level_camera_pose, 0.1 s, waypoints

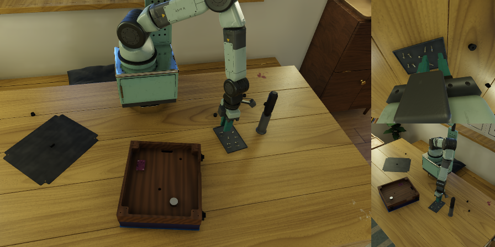R 216 928 860, -4 100 -1, -29 0 96, 25. Camera 973, 3 73 68, 100 -5 0
R554732465496600499471500596025

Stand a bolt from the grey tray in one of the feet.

R554735465497600499471500596025
